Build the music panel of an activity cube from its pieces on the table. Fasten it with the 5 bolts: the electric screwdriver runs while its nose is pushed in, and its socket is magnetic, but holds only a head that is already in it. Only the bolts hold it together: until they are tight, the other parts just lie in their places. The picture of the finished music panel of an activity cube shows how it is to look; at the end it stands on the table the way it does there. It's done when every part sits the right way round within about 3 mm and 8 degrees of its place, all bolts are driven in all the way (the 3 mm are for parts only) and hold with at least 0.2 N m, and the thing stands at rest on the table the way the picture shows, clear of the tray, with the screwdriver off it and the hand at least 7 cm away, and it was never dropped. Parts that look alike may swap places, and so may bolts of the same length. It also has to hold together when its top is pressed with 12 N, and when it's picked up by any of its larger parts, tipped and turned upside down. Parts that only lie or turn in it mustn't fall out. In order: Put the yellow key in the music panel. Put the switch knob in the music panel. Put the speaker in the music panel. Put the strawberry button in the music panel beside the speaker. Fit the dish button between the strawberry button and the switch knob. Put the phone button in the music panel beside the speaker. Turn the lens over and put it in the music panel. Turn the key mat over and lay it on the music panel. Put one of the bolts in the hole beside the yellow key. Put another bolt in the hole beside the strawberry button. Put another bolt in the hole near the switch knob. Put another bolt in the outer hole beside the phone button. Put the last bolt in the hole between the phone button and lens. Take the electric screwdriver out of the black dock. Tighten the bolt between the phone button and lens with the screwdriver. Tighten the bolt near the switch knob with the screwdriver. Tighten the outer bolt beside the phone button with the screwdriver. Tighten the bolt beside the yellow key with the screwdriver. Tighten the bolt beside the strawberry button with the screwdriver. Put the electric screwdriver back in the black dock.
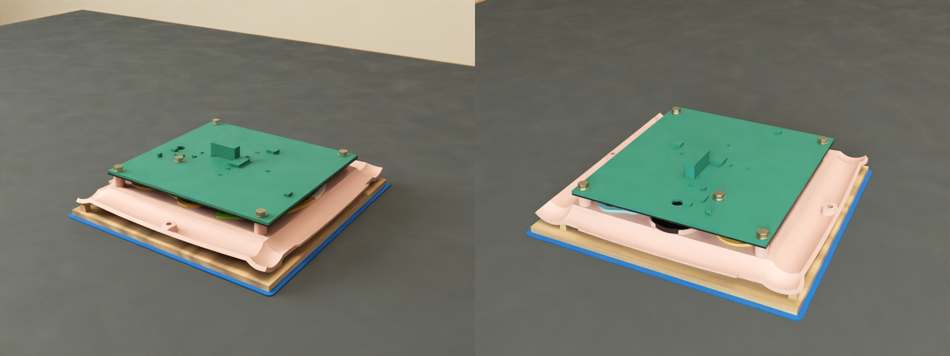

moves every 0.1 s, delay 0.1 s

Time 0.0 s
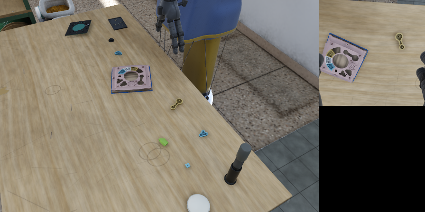C548 R510654491500600500547500412152t500408677i515590678m485590678e443564577

R501499501
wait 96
Re496498498
hold
R500500501e495496497
hold
Re494494496
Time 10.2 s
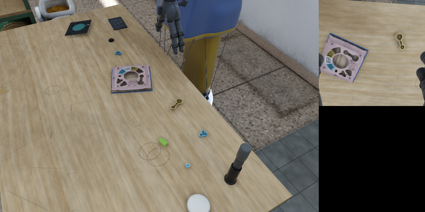C548 R510655491500600501547500412152t500408677i515590678m485590678e442563576

Re494493495
Re493491495
Re494494495
R501500501e494494495
Re494493495
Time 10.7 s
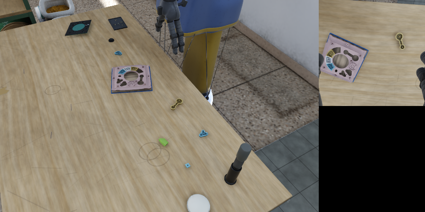C548 R509655491500600501547500412152t500408677i515590678m485590678e439559573

Re494492495
Re495492495
Re495492495
Re494492495
Re495491495
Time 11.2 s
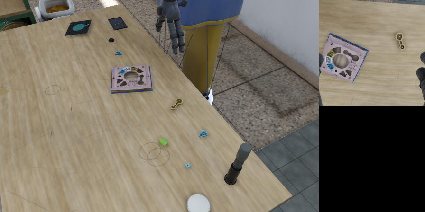C548 R510655491500600501547500412152t500408677i515590678m485590678e437554570

Re495492495
Re495492495
Re495492496
Re496492496
hold
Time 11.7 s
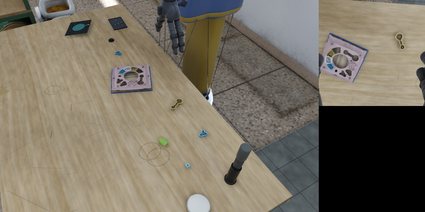C548 R510655491500600501547500412152t500408677i515590678m485590678e435549567

Re496493497
Re496491496
R500497501e496491495
hold
Re497496497
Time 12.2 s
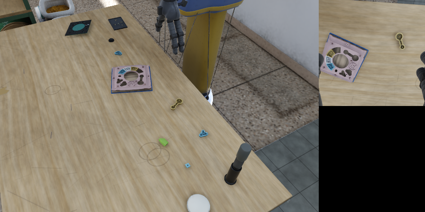C548 R509655491500600501547500412152t500408677i515590678m485590678e435544565

R501498501
Re497494497
hold
Re496500498
R501499502e494507498
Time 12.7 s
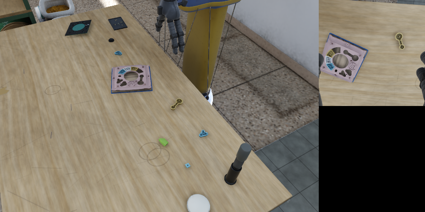C548 R510654491500600500547500412152t500408677i515590678m485590678e434542564

hold
hold
hold
hold
hold
hold
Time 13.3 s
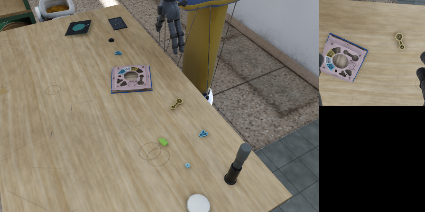C548 R510655491500600500547500412152t500408677i515590678m485590678e433543563

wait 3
Re497506499
Re495510498
Re494514498
R500499501e494516498
hold
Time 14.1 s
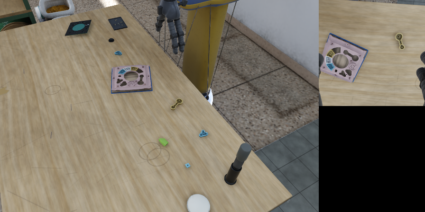C548 R510654491500600500547500412152t500408677i515590678m485590678e432547563

Re497506499
Re496508498
Re496510499
hold
hold
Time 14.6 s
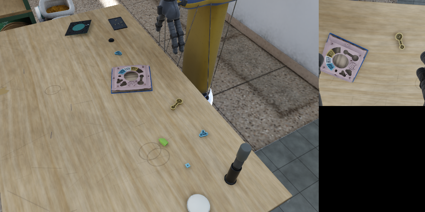C548 R510654491500600500547500412152t500408677i515590678m485590678e430552562

hold
hold
hold
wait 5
Re499496501
hold
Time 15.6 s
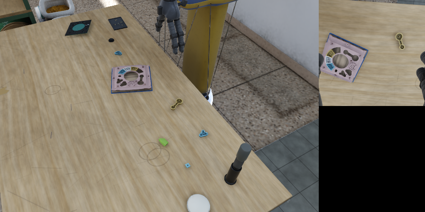C548 R510654491500600500547500412152t500408677i515590678m485590678e430552562

hold
R500499502
Re495508500
Re495512498
R500499501
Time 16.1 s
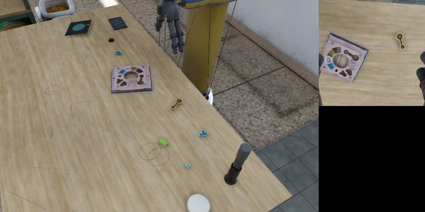C548 R509654491500600500547500412152t500408677i515590678m485590678e430552562

hold
hold
hold
hold
hold
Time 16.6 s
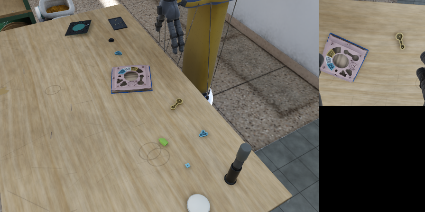C548 R509654491500600500547500412152t500408677i515590678m485590678e429554561

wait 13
B500504500
B500509500
B500514500
B500520500
B500525499
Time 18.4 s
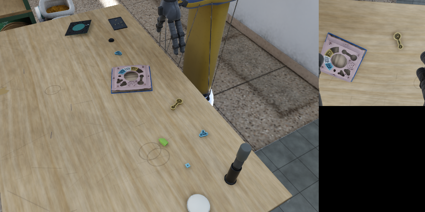C548 R511654488500600500547500412152t500408677i515590678m485590678e431554558

B500530499
B500535500
B500540500
B500544499
B500548499
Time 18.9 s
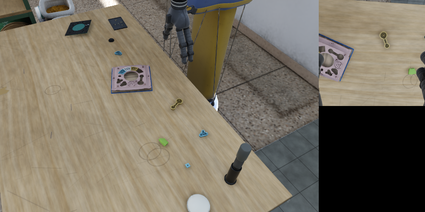C548 R519654473500600500547500412152t500408677i515590678m485590678e439554542

B500551499
B500554499
B500558500
B500560500
B500562499
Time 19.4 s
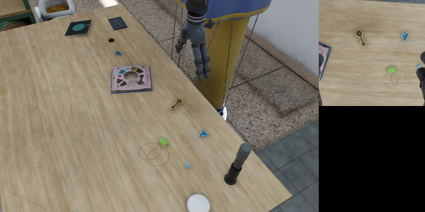C548 R532654447500600500547500412152t500408677i515590678m485590678e453554517

B500564499
B500565499
B500566499
B500567499
B500566499
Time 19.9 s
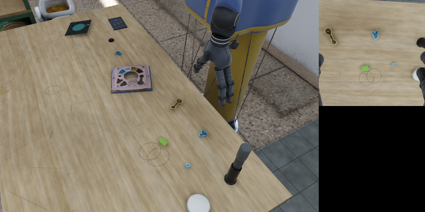C548 R549654415500600500546500411152t500408677i515590678m485590678e469554486

B500564499
B500565499
B500563499
B500560500
B500559500
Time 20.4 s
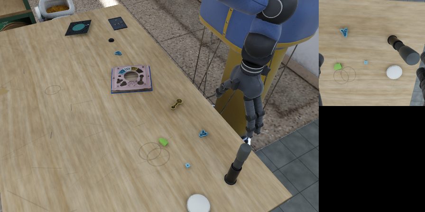C548 R565655383500600501546500411152t500408677i515590678m485590678e486554454

B500554499
B500552499
B500547499
B500544499
B500540500
